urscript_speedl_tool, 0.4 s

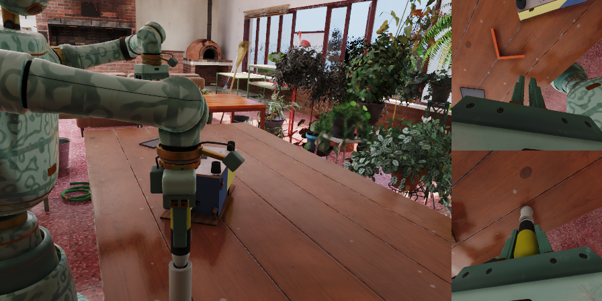R -63 297 501, 1 100 1, 10 1 -99, 33. L -243 186 1164, 0 100 0, -63 0 -77, 11. Base. Camera 459, 1 29 96, 100 -4 0

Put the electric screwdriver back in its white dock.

speedl(in_tool([-0.002, 0.001, 0.020, 0.00, 0.00, 0.00]), a=5) # right
rq_move(203) # right
speedl(in_tool([0.000, 0.000, 0.000, 0.00, 0.00, 0.00]), a=5) # left
rq_move(230) # left
set_base([0.000, 0.000, 0.000])
